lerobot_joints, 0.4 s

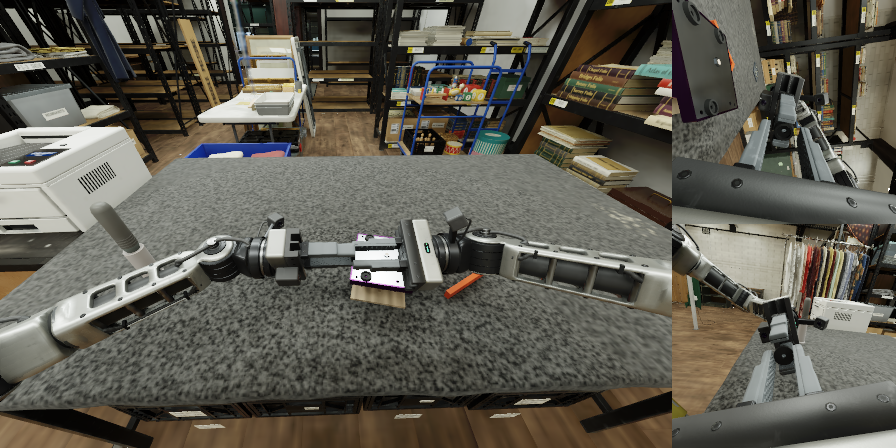R joints 66 59 -90 109 0 39 -135, 387 -50 180, 0 100 0, 94 0 34, 23. L joints 44 43 -63 109 -37 33 -15, 386 -29 181, 0 -100 0, -34 0 94, 33. Torso joints 342. Base. Camera 125 -2 465, 77 -2 -64, -3 -100 0
{"right_j1.pos": 65.7, "right_j2.pos": 58.9, "right_j3.pos": -90.4, "right_j4.pos": 109.4, "right_j5.pos": 0.3, "right_j6.pos": 39.5, "right_j7.pos": -134.8, "right_grip.pos": 21, "left_j1.pos": 44.2, "left_j2.pos": 43.0, "left_j3.pos": -63.4, "left_j4.pos": 108.9, "left_j5.pos": -37.0, "left_j6.pos": 33.0, "left_j7.pos": -14.5, "left_grip.pos": 30, "t1.pos": 341.7, "forward.pos": 0.0, "left.pos": 0.0, "turn_left.pos": 0.0}

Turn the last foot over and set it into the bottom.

{"right_j1.pos": 65.7, "right_j2.pos": 58.9, "right_j3.pos": -90.4, "right_j4.pos": 109.4, "right_j5.pos": 0.3, "right_j6.pos": 39.5, "right_j7.pos": -134.9, "right_grip.pos": 0, "left_j1.pos": 44.2, "left_j2.pos": 43.0, "left_j3.pos": -63.4, "left_j4.pos": 108.9, "left_j5.pos": -37.0, "left_j6.pos": 33.0, "left_j7.pos": -14.5, "left_grip.pos": 0, "t1.pos": 341.7, "forward.pos": 0.0, "left.pos": 0.0, "turn_left.pos": 0.0}
